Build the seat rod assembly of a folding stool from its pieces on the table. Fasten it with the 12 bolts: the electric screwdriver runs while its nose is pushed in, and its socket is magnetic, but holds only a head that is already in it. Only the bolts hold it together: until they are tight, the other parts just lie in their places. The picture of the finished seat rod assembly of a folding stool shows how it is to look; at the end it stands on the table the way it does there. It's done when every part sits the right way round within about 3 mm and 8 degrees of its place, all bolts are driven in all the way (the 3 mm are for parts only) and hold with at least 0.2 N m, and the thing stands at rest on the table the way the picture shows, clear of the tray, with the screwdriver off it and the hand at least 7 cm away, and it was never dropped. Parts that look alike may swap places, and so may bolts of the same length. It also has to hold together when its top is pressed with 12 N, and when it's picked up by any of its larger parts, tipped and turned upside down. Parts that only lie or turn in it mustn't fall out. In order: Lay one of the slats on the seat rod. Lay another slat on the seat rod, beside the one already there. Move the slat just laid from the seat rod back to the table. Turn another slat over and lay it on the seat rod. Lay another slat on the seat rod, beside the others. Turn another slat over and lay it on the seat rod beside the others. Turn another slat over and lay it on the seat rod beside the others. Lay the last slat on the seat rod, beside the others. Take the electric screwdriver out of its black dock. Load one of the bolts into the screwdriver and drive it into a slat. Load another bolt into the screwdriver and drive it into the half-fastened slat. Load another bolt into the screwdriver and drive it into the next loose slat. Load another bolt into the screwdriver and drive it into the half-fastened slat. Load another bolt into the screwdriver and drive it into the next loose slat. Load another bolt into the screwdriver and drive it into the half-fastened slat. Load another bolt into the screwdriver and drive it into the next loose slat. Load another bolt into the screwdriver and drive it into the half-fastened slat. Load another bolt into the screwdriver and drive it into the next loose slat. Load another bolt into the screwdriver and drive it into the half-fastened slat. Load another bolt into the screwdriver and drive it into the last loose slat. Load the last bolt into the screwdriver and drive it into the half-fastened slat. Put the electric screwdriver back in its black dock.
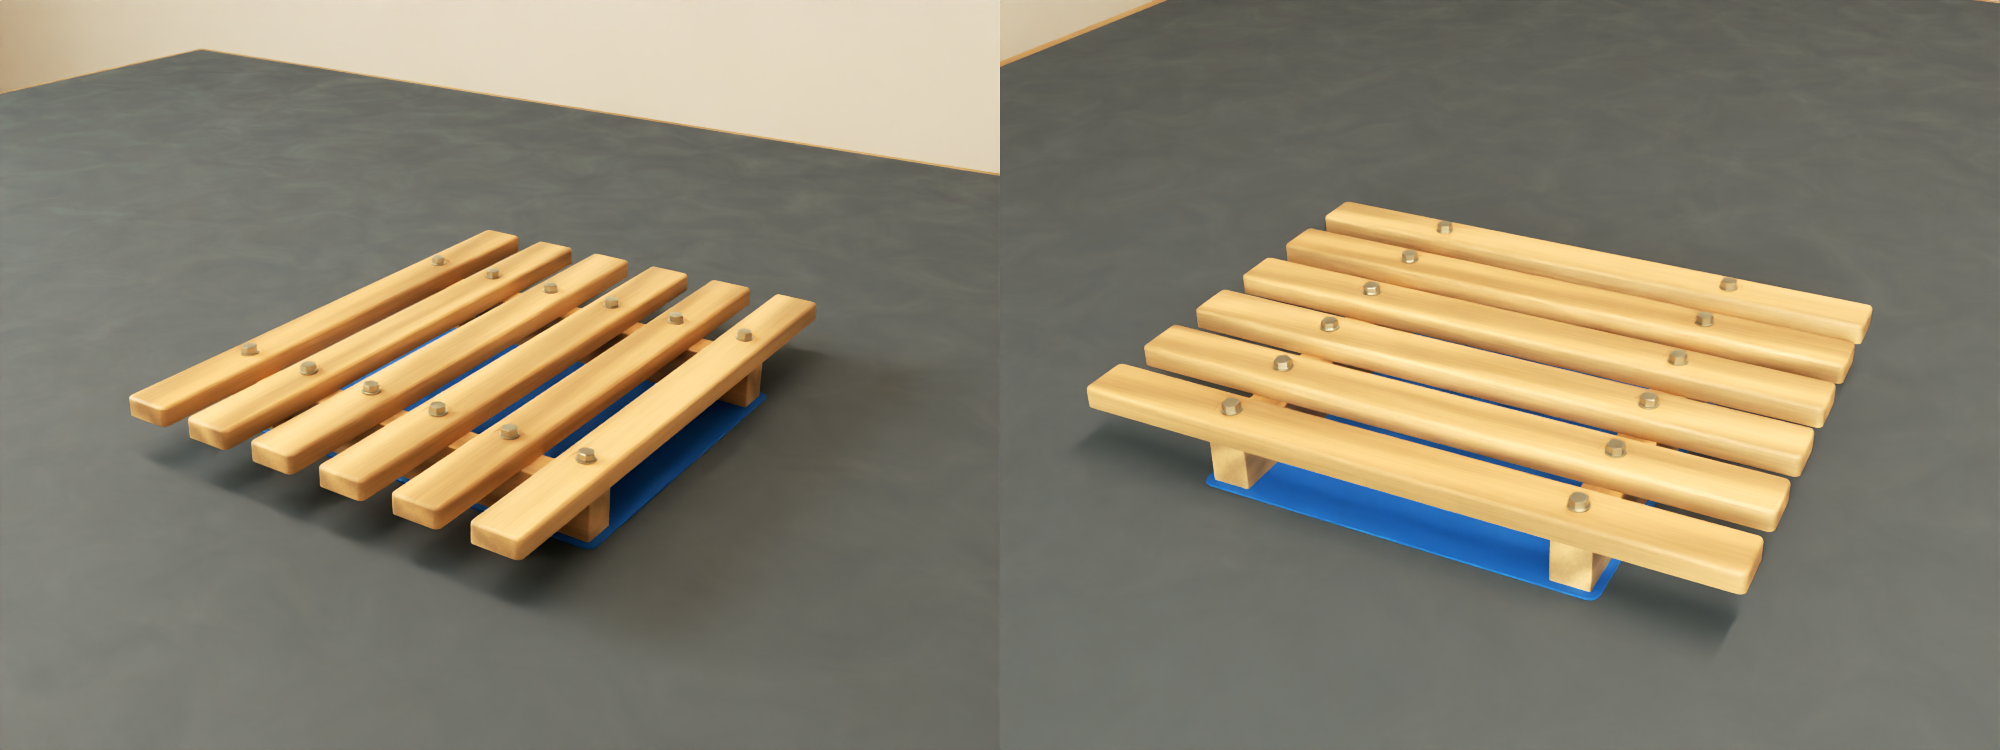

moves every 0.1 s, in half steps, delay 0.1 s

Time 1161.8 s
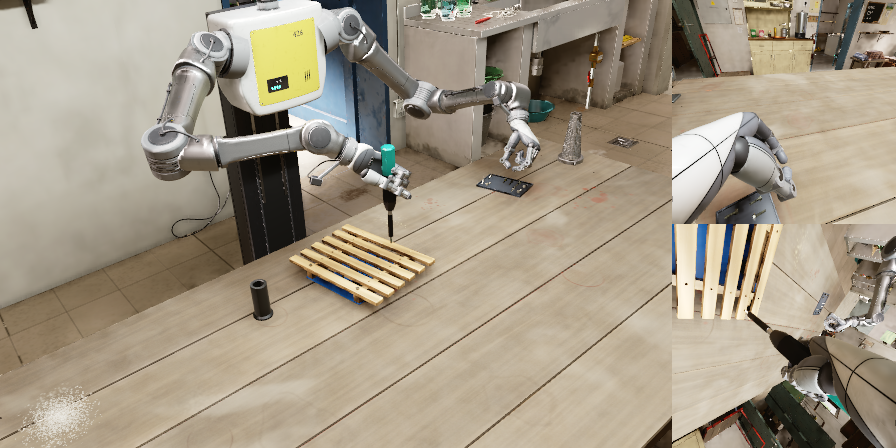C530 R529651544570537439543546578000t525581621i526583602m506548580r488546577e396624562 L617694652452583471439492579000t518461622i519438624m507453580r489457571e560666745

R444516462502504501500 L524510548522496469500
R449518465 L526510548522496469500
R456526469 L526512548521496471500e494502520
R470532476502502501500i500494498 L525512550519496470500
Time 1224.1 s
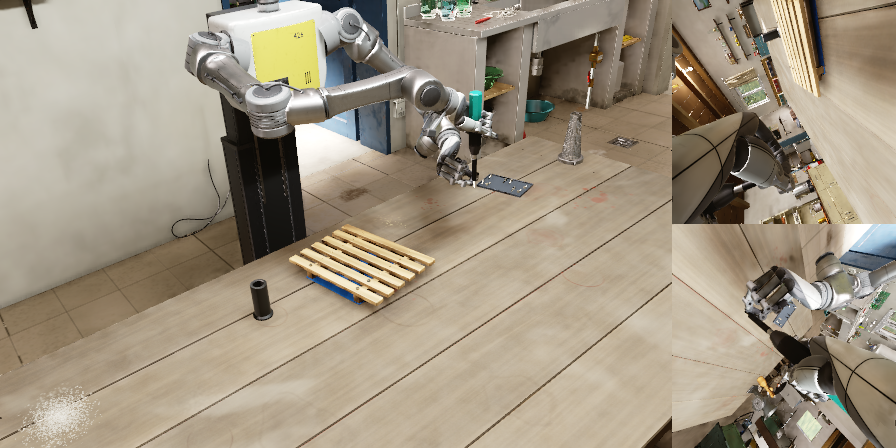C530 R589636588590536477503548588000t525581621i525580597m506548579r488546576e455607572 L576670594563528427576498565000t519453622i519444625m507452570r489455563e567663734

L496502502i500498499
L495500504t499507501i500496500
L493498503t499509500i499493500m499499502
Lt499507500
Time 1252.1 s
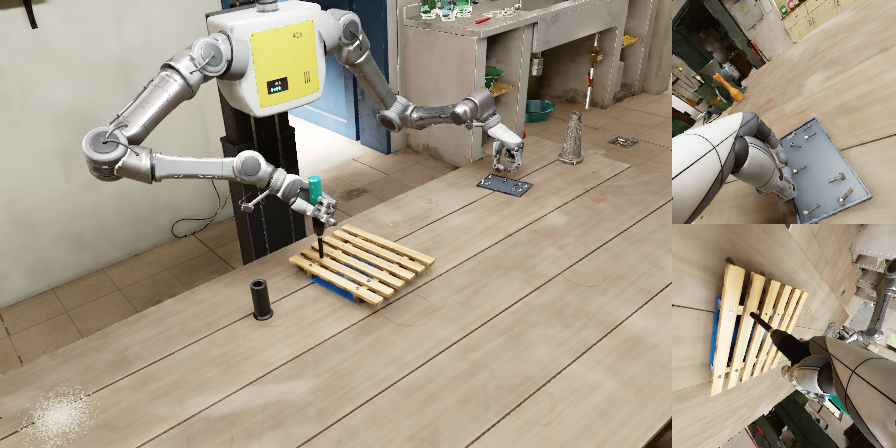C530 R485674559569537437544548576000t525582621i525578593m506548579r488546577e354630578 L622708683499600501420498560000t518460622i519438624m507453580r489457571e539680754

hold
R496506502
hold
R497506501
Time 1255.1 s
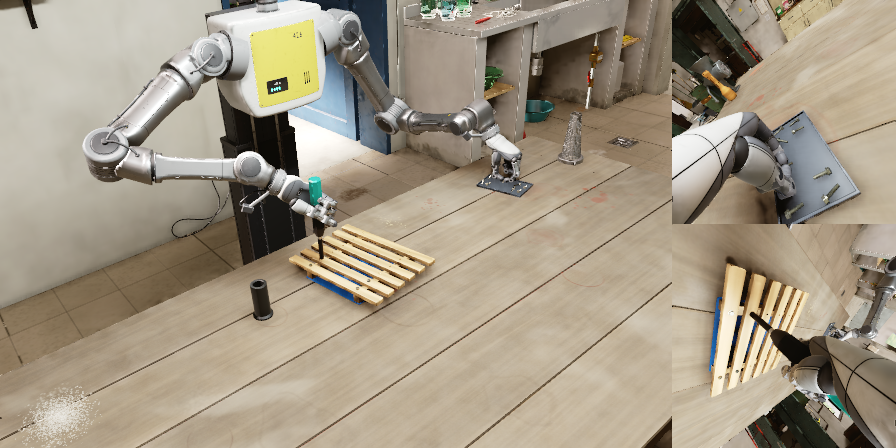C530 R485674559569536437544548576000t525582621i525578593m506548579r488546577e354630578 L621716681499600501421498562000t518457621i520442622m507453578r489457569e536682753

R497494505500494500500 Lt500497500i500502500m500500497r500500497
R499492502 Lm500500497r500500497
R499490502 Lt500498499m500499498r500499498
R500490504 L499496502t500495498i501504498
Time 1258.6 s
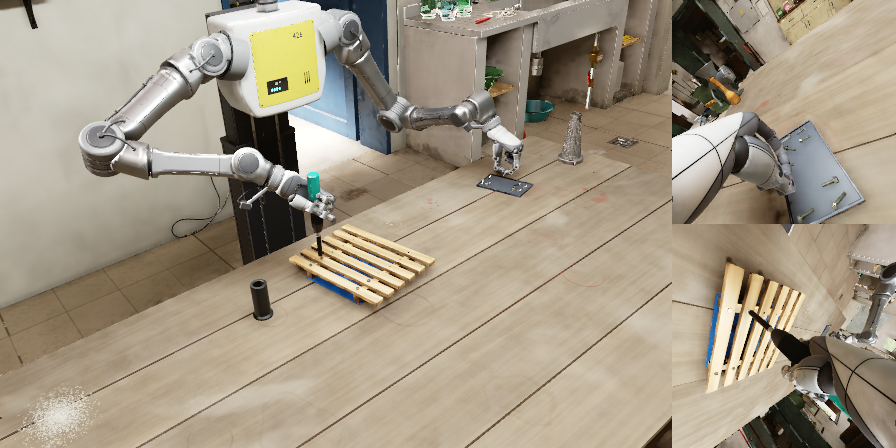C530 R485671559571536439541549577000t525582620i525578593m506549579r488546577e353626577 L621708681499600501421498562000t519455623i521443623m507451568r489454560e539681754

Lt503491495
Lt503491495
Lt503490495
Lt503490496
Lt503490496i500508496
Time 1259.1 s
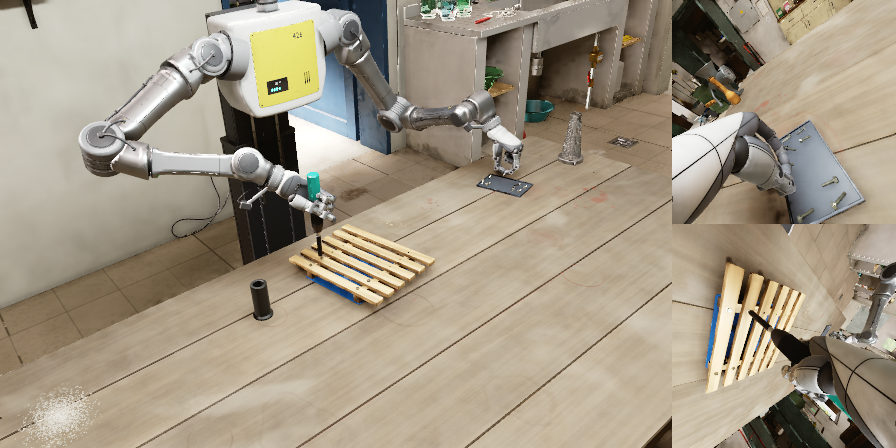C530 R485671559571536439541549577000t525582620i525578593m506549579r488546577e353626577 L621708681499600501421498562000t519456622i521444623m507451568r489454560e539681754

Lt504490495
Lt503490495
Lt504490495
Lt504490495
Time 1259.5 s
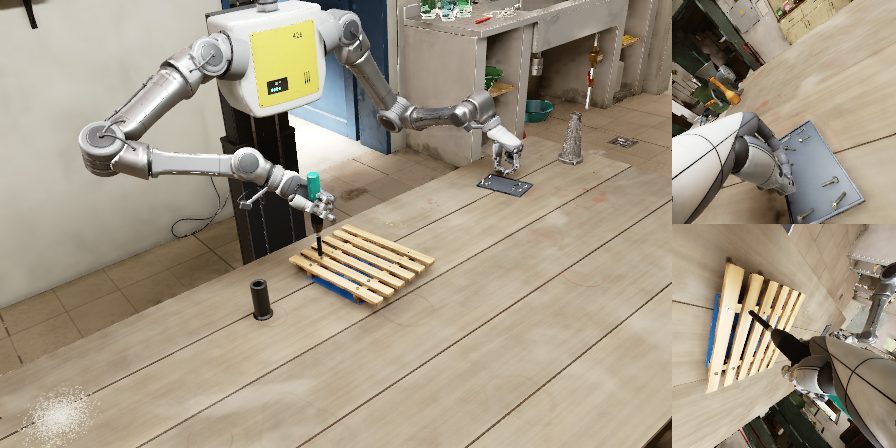C530 R485671559571536439541549577000t525582620i525578593m506549579r488546577e353626577 L621708681499600501421498562000t519455623i520443623m507451568r489454560e539681754

Lt504490495
Lt504490495
Lt504490495
Lt504490495
Lt504490495
Lt504490495
Lt504490495
Lt504490495
Lt504490495
Lt504490495
Lt504490495
Lt504490495
Lt504490495
Lt504490495
Lt504490495
Lt504490495
Lt504490495
Lt504490495
Lt504490495
Lt504490495
Lt504490495
Lt504490495
Lt504490495
Lt504490495
Lt504490495
Lt504490495
Lt504490495
Lt504490495
Lt504490495
Lt504490495
Lt504490495
Lt504490495
Lt505490495
Lt505490495
Lt505490495
Lt505490495
Lt505490495
Lt505490495
Lt505490495
Lt505490495
Lt505490495
Lt505490495
Lt505490495
Lt505490495
Lt505490495
Lt505490495
Lt505490495
Lt505490495
Lt505490495
Lt505490495
Lt505490495
Lt505490495
Lt505490495
Lt505490495
Lt505490495i501507496
Lt505490495
Lt505490495
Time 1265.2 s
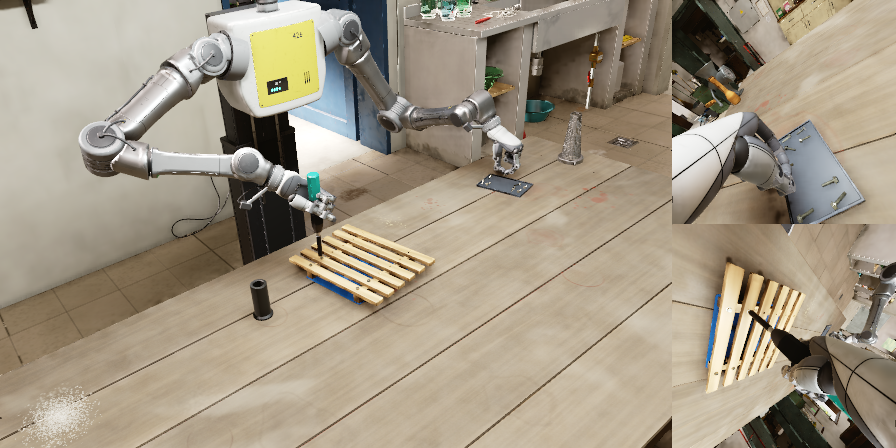C530 R485671559571536439541549577000t525582620i525578593m506549579r488546577e353626577 L621708681499600501421498562000t519455623i520443623m507451568r489454560e539681754

Lt505490495
Lt505490495
Lt505490495
Lt505490495
Lt505490495
Lt505490495
Lt505490495
Lt505490495
Lt505490495
Lt505490495
Lt505490495
Lt505490495
Lt505490495
Lt505490495
Lt505490495
Lt505490495
Lt505490495
Lt505490495
Lt505490495
Lt505490495
Lt505490495
Lt505490495
Lt505490495
Lt505490495
Lt505490495
Lt505490495
Lt505490495
Lt505490495
Lt505490495
Lt505490495
Lt505490495
Lt505490495
Lt505490495
Lt505490495
Lt505490495
Lt505490495
Lt505490495
Lt505490495
Lt505490495
Lt505490495
R499490502 L499484502t505490495
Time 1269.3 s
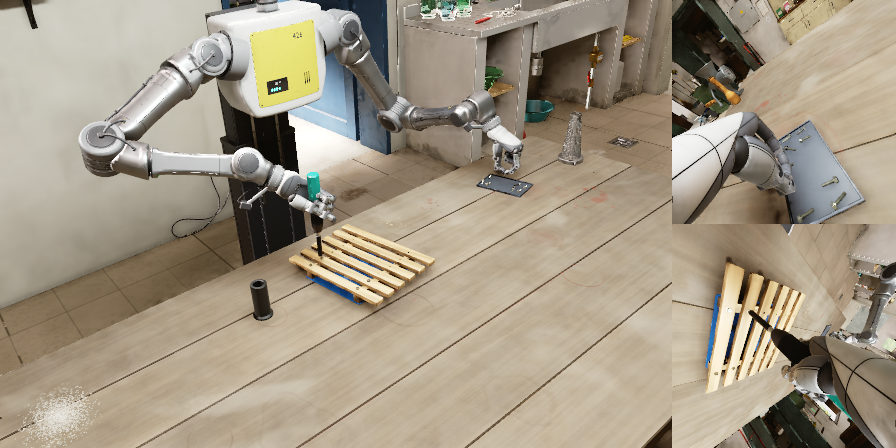C530 R485671559571536439541549577000t525582620i525578593m506549579r488546577e353626577 L621708681499600501421498562000t519455622i520443623m507451568r489454560e539681754

R499480502e500498500 L497466501500502500500t505490495
R502470504e502492497 L490448486500508493500t505490495
R507462504 L480438468501516484500t505490495e510498492
R523458505500498500500 L473436457500522478500t505490495
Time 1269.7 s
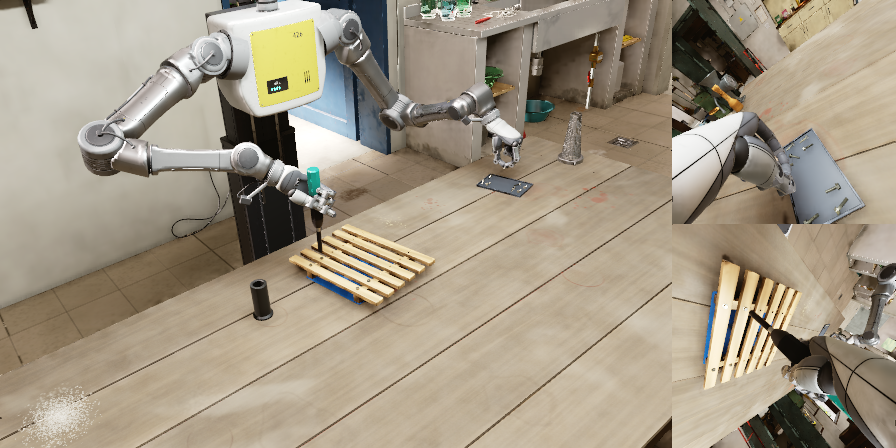C530 R485668559571536439541549577000t525582620i525578593m506549579r488546577e353625577 L621702679501600501423500564000t519455622i520443623m507451568r489454560e540679754

R542458508 L469436452501526477500t505490495
R557464511503496499500 L469440452500528474500t505490495
R562470511502496501500 L469446452499528476500t505490495
R562470511502496501500 L468452451499526476500t505490495
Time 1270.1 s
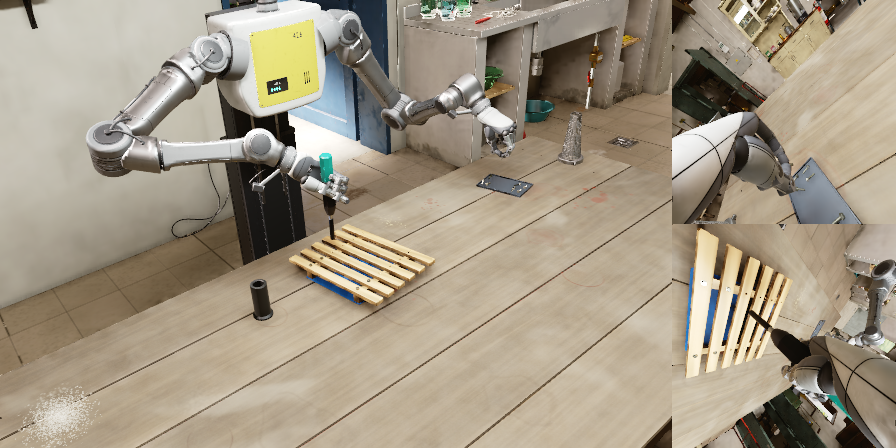C530 R495660561573535441540548578000t525582620i525578593m506549579r488546577e361624572 L615686667522598499439514578000t519455622i520443623m507451568r489454560e543679753

R561470513502496501500 L468458451499526476500t505490495
R559474512502496501500 L468466453499526476500t505490495
R559474512500494500500 L470472454499526476500t505490495
R559472512 L469476452499528476500t505490495
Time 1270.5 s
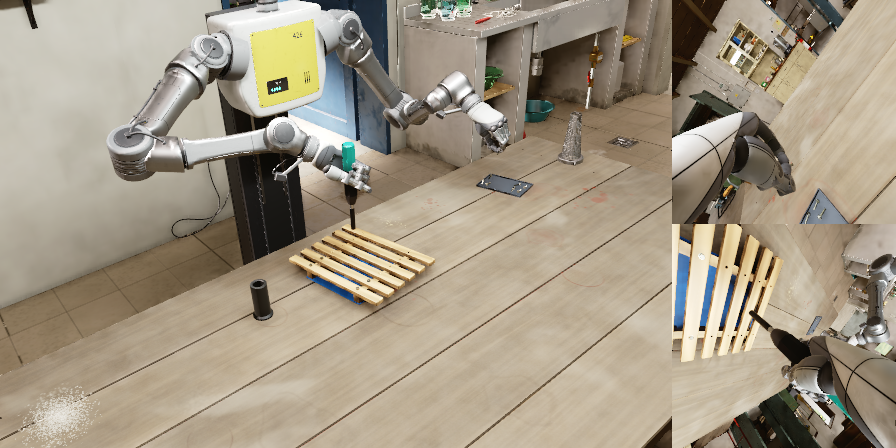C530 R509654563574535443538548579000t525582620i525578593m506549579r488546577e374625567 L609678656539592494459523588000t519455622i520443623m507451568r489454560e545678752

R557470511502496501500 L469482452499528476500t505490495
R557470511502496501500 L469486452499526476500t505490495
R559472512502494501500 L468490453499526476500t505490495
R560472510 L470494454499528476500t505490495
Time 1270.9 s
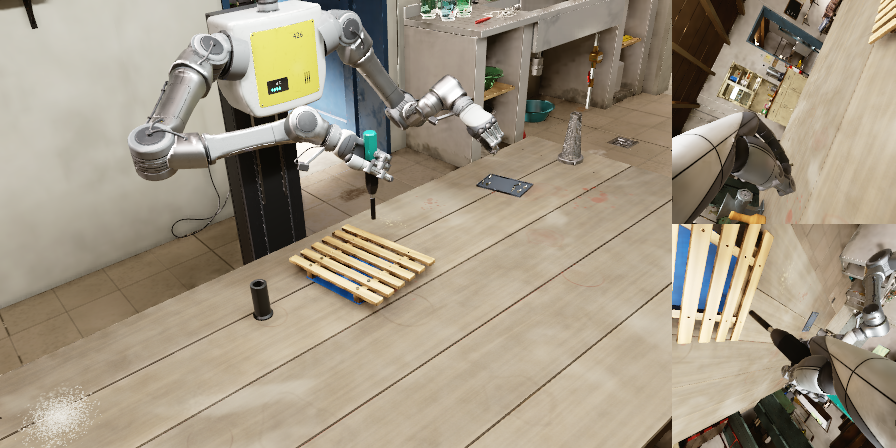C530 R523649565576535445535549580000t525582620i525578593m506549579r488546577e388624563 L603673644554583485483528594000t519455622i520443623m507451568r489454560e546677750

R557472511502496501500 L473500454499528476500t505490495
R556472512500496500500 L473502454499526476500t505490495
R555472514500494500500 L471502453500526474500t505490495
R556472512 L469500452500528474500t505490495i501507497
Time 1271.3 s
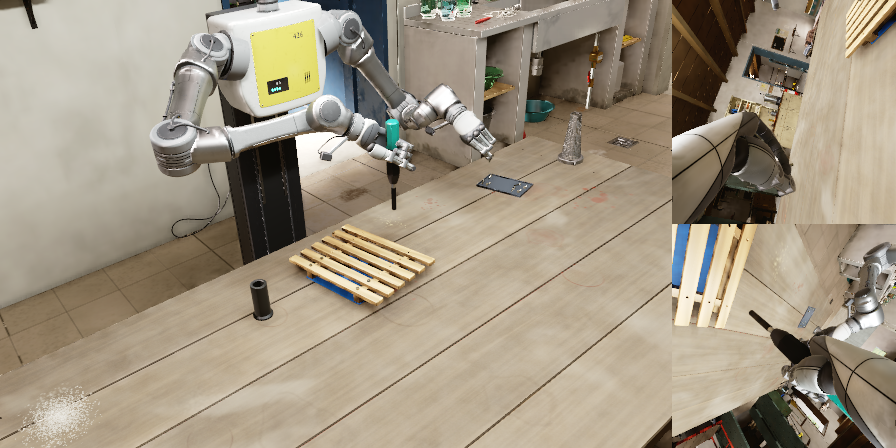C530 R536643567578535448532549581000t525582620i525578593m506549579r488546577e401621561 L597672632564572474507529596000t519455622i520443623m507451568r489454560e547677749

R558472509502496501500 L471500453499528476500t505490495
R558472509502496501500 L470502454499528476500t505490495
R557472511502496501500 L470500454499526476500t505490495
R559472512502494501500 L471500453499526476500t505490495
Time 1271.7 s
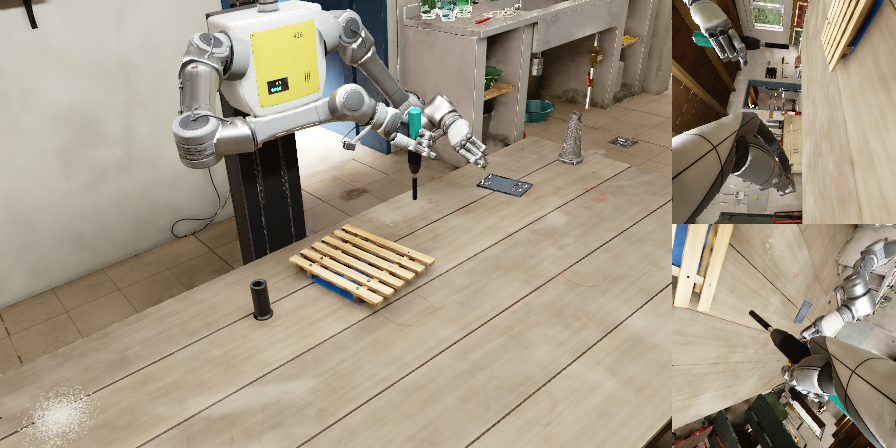C530 R549638568579536450530549582000t525582620i525578593m506549579r488546577e415617560 L591672621571559460532524592000t519455622i520443623m507451568r489454560e550676747

R557470511 L471500453499528476500t505490495
R557470511500496500500 L473498454500528474500t505490495
R557472511500496500500 L474496455502528475500t505490495
R557474515500496500500 L473496454501528477500t505490495
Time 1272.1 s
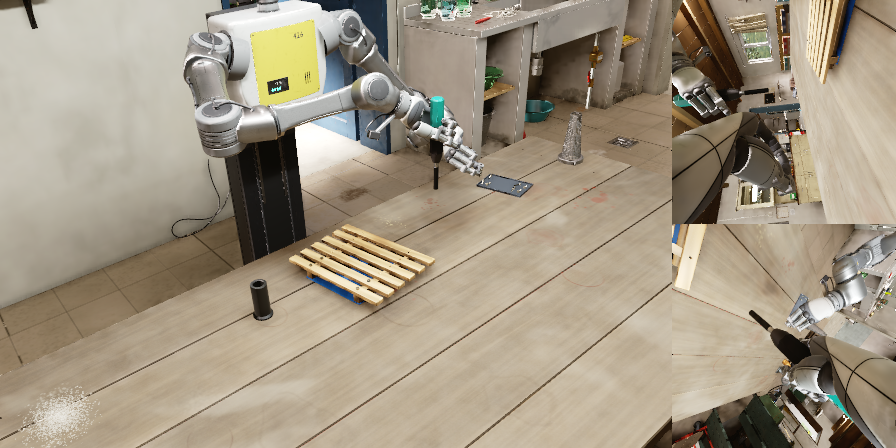C530 R561633570581536453527549583000t525582620i525578593m506549579r488546577e428612562 L585671610572547448550517585000t519455622i520443623m507451568r489454560e555673743

R555476521502496501500 L473496454499528476500t505490495
R551482528 L473496457501526477500t505490495
R549490534 L475496460500524478500t505490495
R543496540 L480496468499520483500t505490495
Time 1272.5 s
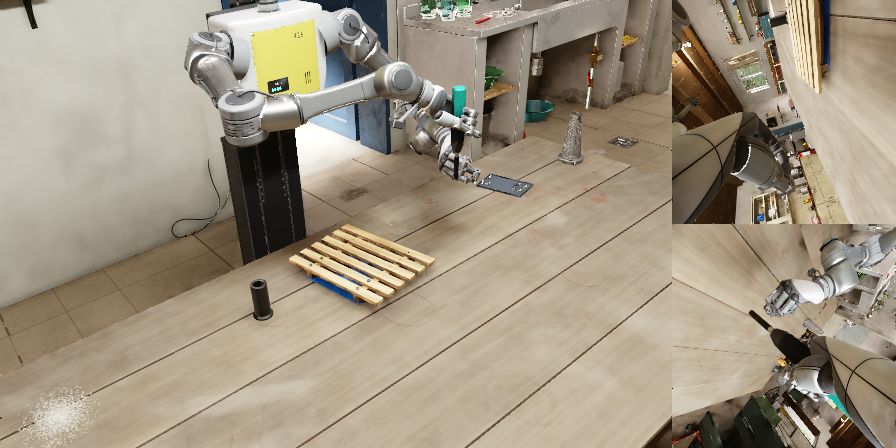C530 R576629575582536455525549584000t525582620i525578593m506549579r488546577e441607565 L578670598567533433570504572000t519455622i520443623m507451568r489454560e562668737

R538500541501498498500 L486496477500514488500t505490495
R532500539 L493496488502508494500t505490495
R524500532 Lt505490495
R514504523 Lt505490495
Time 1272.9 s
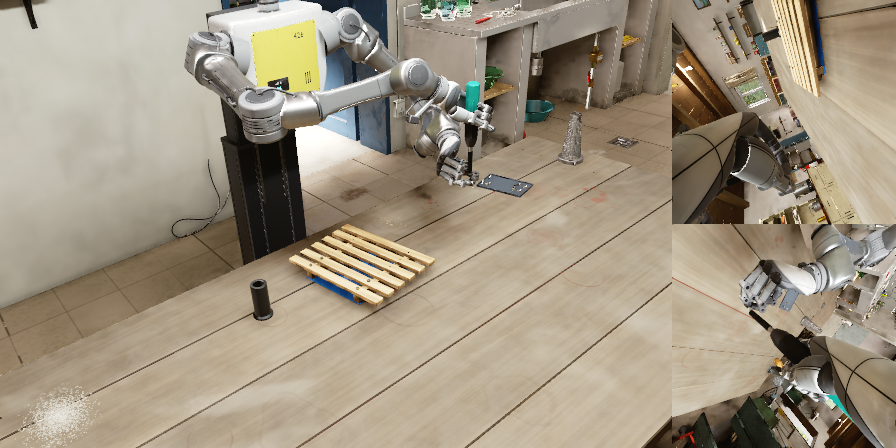C530 R585630583582535456525548584000t525582620i525578593m506549579r488546577e451609570 L576670594563528428576498565000t519455622i520443623m507451568r489454560e566664734

R502510511 Lt505490495
R496508502 Lt505490495
Lt505490495
Lt505490495
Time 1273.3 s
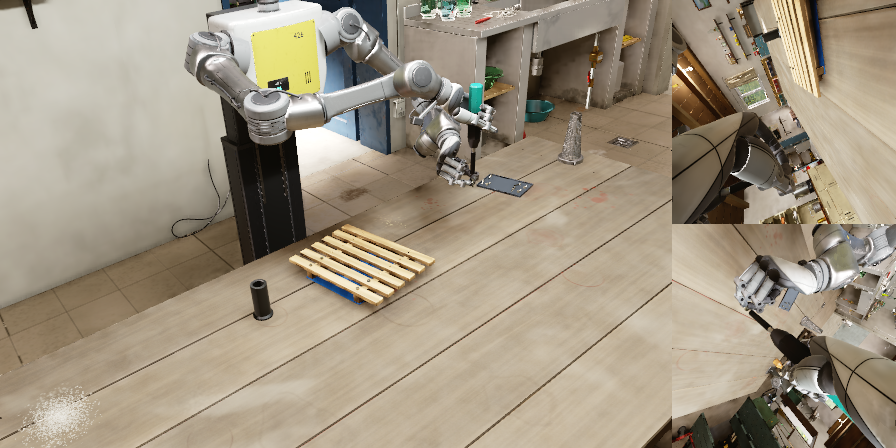C530 R587632585583535456525548584000t525582620i525578593m506549579r488546577e453610572 L576670594563528427576498565000t519455622i520443623m507451568r489454560e567663734

Lt505490495
Lt505490495
R496496502 Lt505490495
Lt505490495
Lt505490495
Lt505490495
Lt505490495
Lt505490495
Lt505490495
Lt505490495
Lt505490495
Lt505490495
Lt505490495
Lt505490495
Lt505490495
Lt505490495
Lt505490495
Lt505490495
Lt505490495
Lt505490495
Lt505490495
Lt505490495
Lt505490495
Lt505490495
Lt505490495
Lt505490495
Lt505490495
Lt505490495
Lt505490495
Lt505490495
Lt505490495
Lt505490495
Lt505490495
Lt505490495
Lt505490495
Lt505490495
Lt505490495
Lt505490495
Lt505490495
Lt505490495
Lt505490495
Lt505490495
Lt505490495
Lt505490495
Lt505490495
Lt505490495
Lt505490495
Lt505490495
Lt505490495
Lt505490495
Lt505490495
Lt505490495
Lt505490495
Lt505490495
Lt505490495
Lt505490495
Lt505490495
Lt505490495
Lt505490495
Lt505490495
Lt505490495
Lt505490495
Lt505490495
Lt505490495
Lt505490495
Lt505490495
Lt505490495
Lt505490495
Lt505490495
Lt505490495
Lt505490495
Lt505490495
Lt505490495
Lt505490495
Lt505490495
Lt505490495
Lt505490495
R496498502501498503500 Lt505490495
R500502504501486503500 Lt505490495
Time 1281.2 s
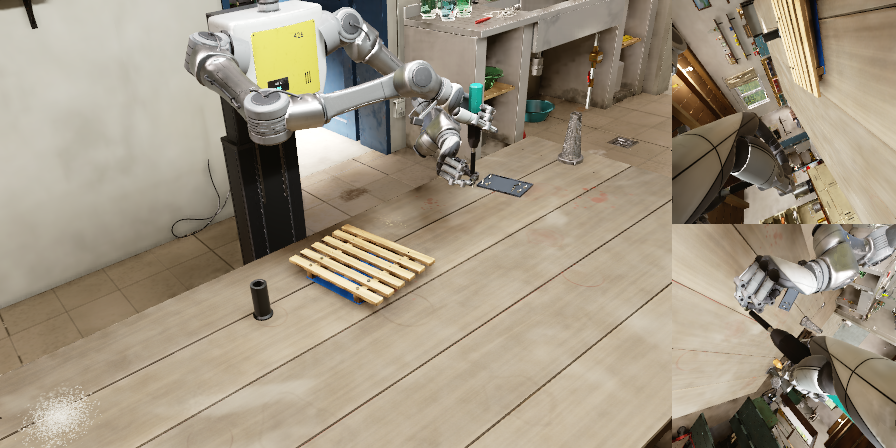C530 R587632585583535456525548584000t525582620i525578593m506549579r488546577e453610572 L576670594563528427576499565000t519455622i520443623m507451568r489454560e567663734

R504504505500474500500 Lt505490495
R505506508500470500500 Lt505490495
R503506507502468501500 Lt505490495
R502506508502468501500 L496496500t505490495
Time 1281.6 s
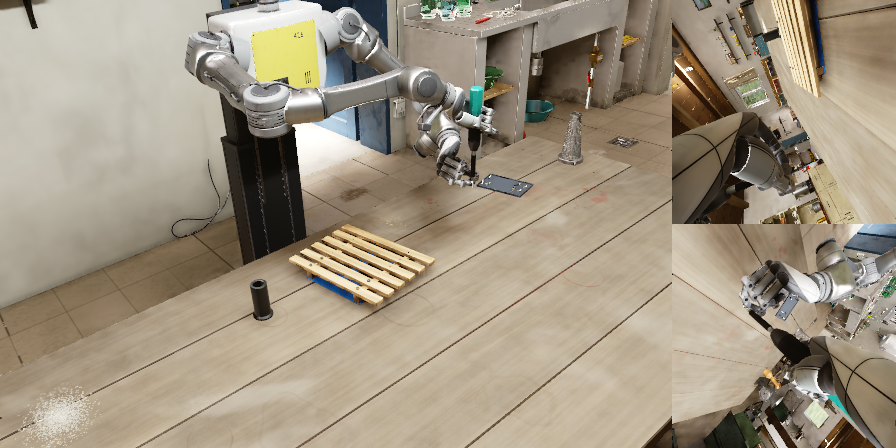C530 R588633587588535469511549586000t525582620i525578593m506549579r488546577e454606571 L576670594563528427576499565000t519455622i520443623m507451568r489454560e567663734

R501504510502472501500 Lt505490495
R497504508502482501500 Lt505490495
R498502503i500497497 Lt505490495
R499500502 Lt505490495
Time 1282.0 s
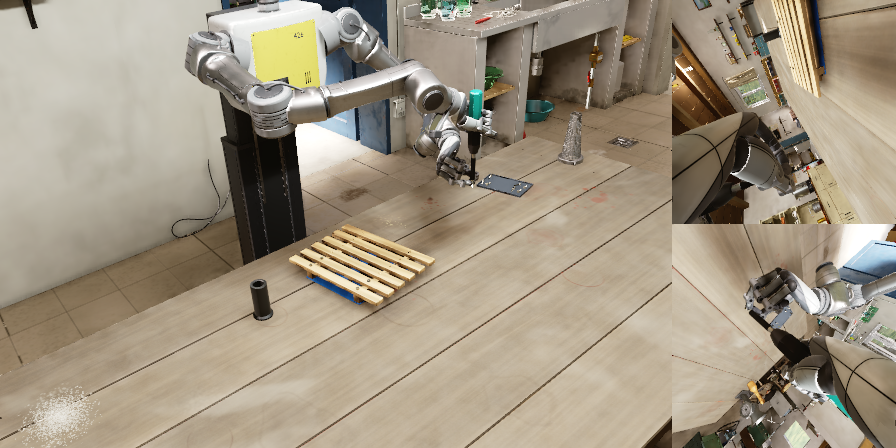C530 R589635589593534487494548587000t525582620i525578593m506549579r488546577e456607573 L576670594563528427576499565000t519455622i520443623m507451568r489454560e567663734

R499498502 Lt505490495
R500498504 Lt505490495
R498498506 Lt505490495
R496498507 Lt505490495
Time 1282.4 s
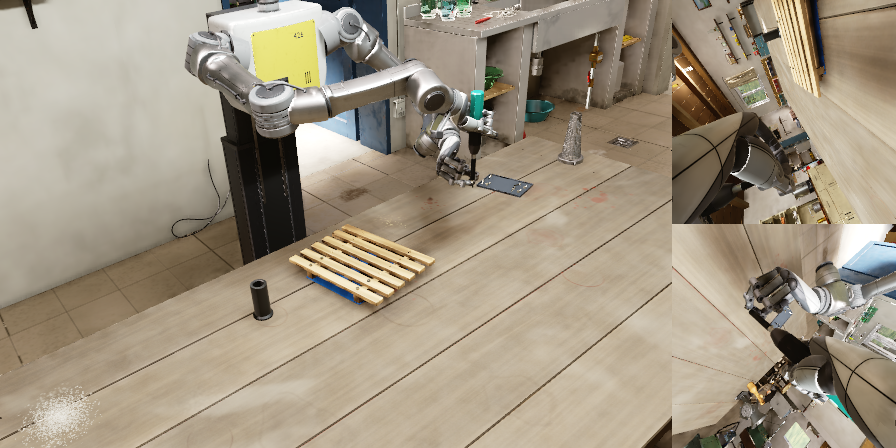C530 R590636589593535487494548587000t525582620i525578592m506549579r488546577e457607573 L576670594563528427576499565000t519455622i520443624m507451568r489454560e567663734

R494496506 Lt505490495
R492494505 Lt505490495
R489494502 Lt505490495
R491496499 Lt505490495
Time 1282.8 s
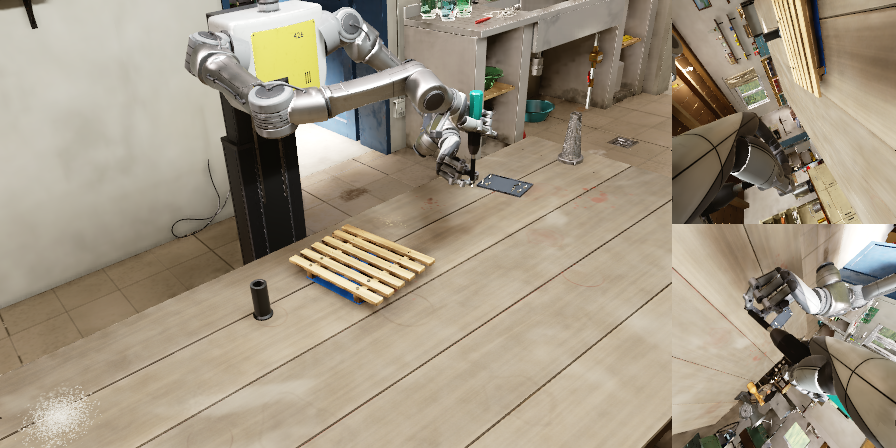C530 R589636590593535487494549587000t525582620i525578592m506549579r488546577e456607573 L576670594563528427576499565000t519455622i520443623m507451568r489454560e567663734

R492496497 Lt505490495
R495496497 Lt505490495
R498496496 Lt505490495
R501496498 Lt505490495
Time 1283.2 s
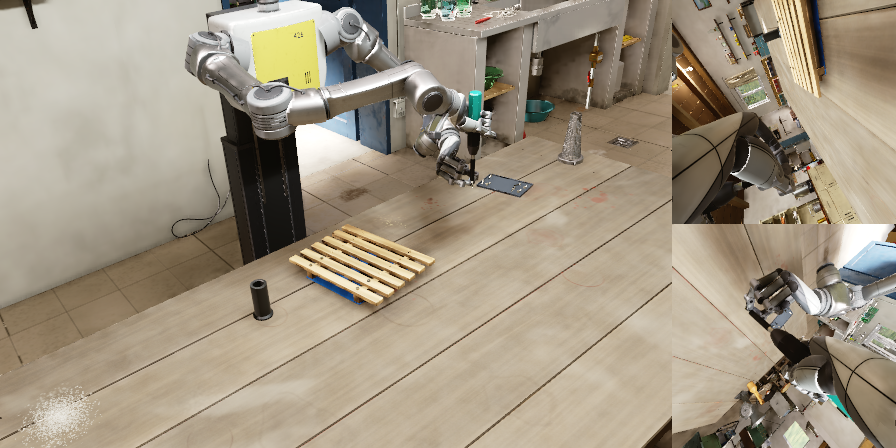C530 R589636589593534487494549587000t525582620i525578592m506549579r488546577e456607573 L575670594563528427576499565000t519455622i520443624m507451568r489454560e567663734

R502496501 Lt505490495
R500496504 Lt505490495
R496496507 Lt505490495
R494496506 Lt505490495
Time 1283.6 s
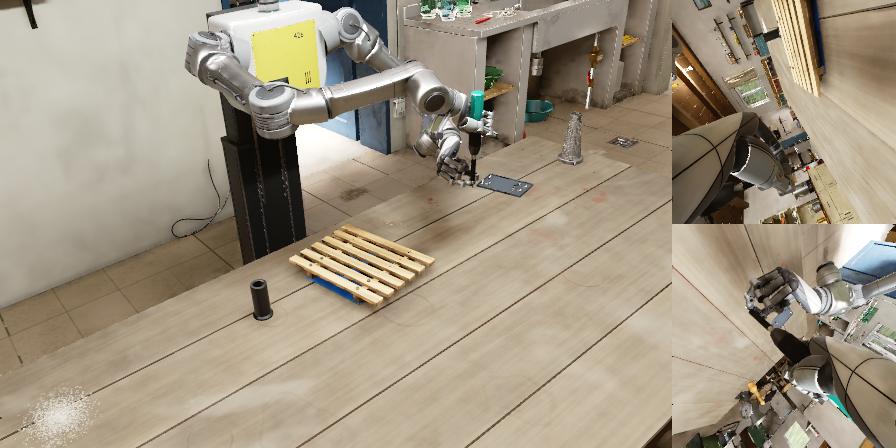C530 R590636589593535487494548587000t525582620i525578592m506549579r488546577e457607573 L576670594563528427576499565000t519455622i520443624m507451568r489454560e567663734

R494496506 Lt505490495
R492498505502496501500 Lt505490495
R493498503502492501500 Lt505490495
R496498502502490501500 Lt505490495
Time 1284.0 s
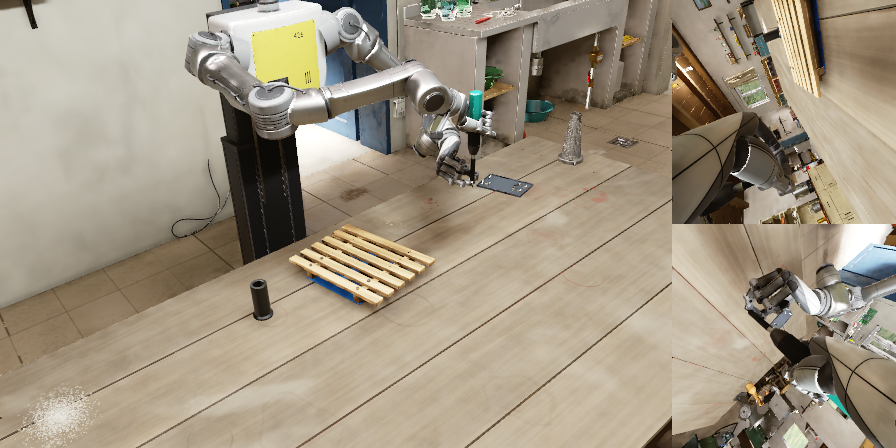C530 R589636590593534488493549587000t525582620i525578592m506549579r488546577e456608573 L576670594563528427576499565000t519455622i520443624m507451568r489454560e567663734

R500498504501488503500 Lt505490495
R501496506501486503500 Lt505490495
R498496506502490501500 Lt505490495
R496496502502504501500e503494499 Lt505490495i501508496
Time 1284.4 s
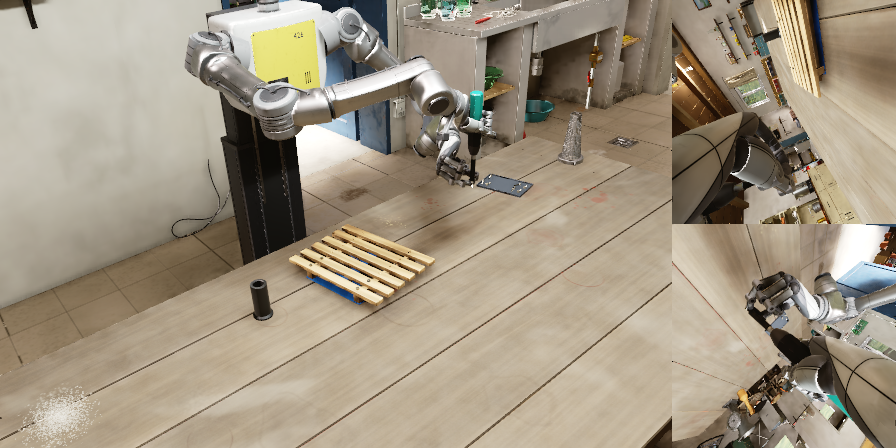C530 R590636591594535498484548586000t525582620i525578592m506549579r488546577e459609575 L576670594563528427576499565000t519455622i520443624m507451568r489454560e567663734

R493498496501518503500 Lt505490495
R491496492499526502500 L497496501t505490495
R489494491500528500500 Lt505490495i501507496
R488496492500526500500 Lt505490495
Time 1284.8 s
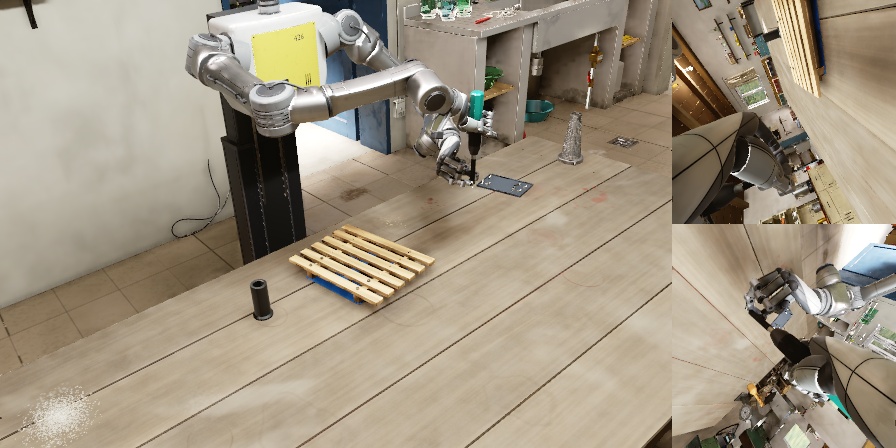C530 R590636590592535486495549587000t525582620i525578592m506549579r488546577e457606573 L576670594563528427576499565000t519455623i520443623m507451568r489454560e567664734

R490496494502520501500 Lt505490495
R494498498502504501500e502494501 Lt505490495
R498498503500490500500 Lt505490495
Lt505490495
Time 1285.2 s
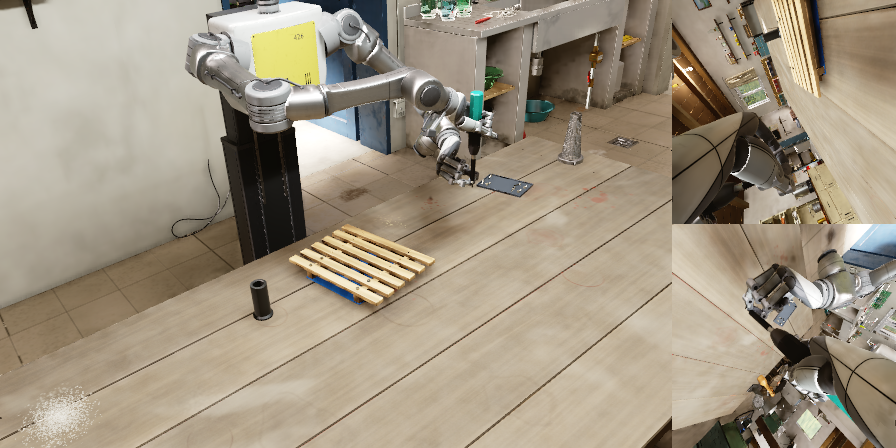C530 R589636588591535478503548588000t525582620i525578592m506549579r488546577e455604571 L576670594563528427576499565000t519455622i520443623m507451568r489454560e567664734

Lt505490495
Lt505490495
Lt505490495
R496496502 Lt505490495
R496496502 Lt505490495
Lt505490495
Lt505490495
Lt505490495
Lt505490495
Lt505490495
Lt505490495
Lt505490495
Lt505490495
Lt505490495
Lt505490495
Lt505490495
Lt505490495
Lt505490495
Lt505490495
Lt505490495
Lt505490495
Lt505490495
Lt505490495
Lt505490495
Lt505490495
Lt505490495
Lt505490495
Lt505490495
Lt505490495
Lt505490495
Lt505490495
Lt505490495
Lt505490495
Lt505490495
Lt505490495
Lt505490495
Lt505490495
Lt505490495
Lt505490495
Lt505490495
Lt504490495i501507497
Lt504490495
Lt504490495
Lt504490495
